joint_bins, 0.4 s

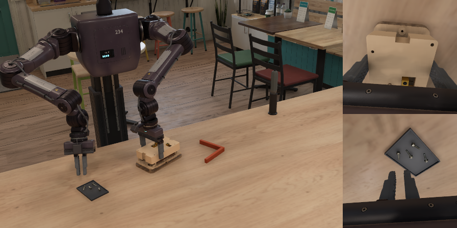R joints 74 54 -93 94 -64 -28 149, 547 -300 839, 31 -14 -94, 41 91 0, 14. L joints 90 4 -118 72 -63 8 -90, 508 9 820, 0 1 -100, -94 -34 0, 98. Torso joints 741. Base. Camera 1919 -507 1662, -84 36 -41, 42 91 -5

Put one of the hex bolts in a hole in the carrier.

128 128 128 128 128 128 128 32 127 128 127 127 129 128 127 199 128 128 128 128
